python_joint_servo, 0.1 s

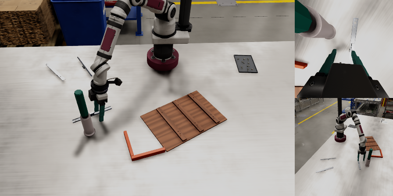R joints 36 51 89 -19 36 27, 386 -304 782, 7 -16 -99, -90 -43 0, 50. Camera 1082 -115 1591, -70 2 -72, 3 100 0
arm.servo_j([0.626, 0.885, 1.559, -0.327, 0.637, 0.472])
arm.gripper.move(0.050)

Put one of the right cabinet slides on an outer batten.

arm.servo_j([0.648, 0.864, 1.584, -0.319, 0.629, 0.448])
